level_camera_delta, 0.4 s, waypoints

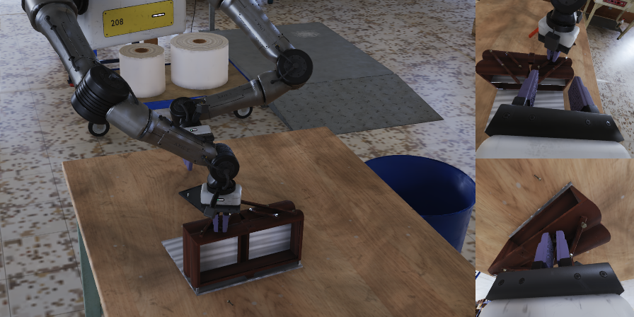R -19 994 1547, 0 100 0, -100 0 5, 10. L -74 900 1702, 31 36 -88, -94 0 -34, 54. Base. Camera 1174, 1 46 89, 100 -2 0

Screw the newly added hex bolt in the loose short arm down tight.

R500500500500389500500 L500500500 B500500500
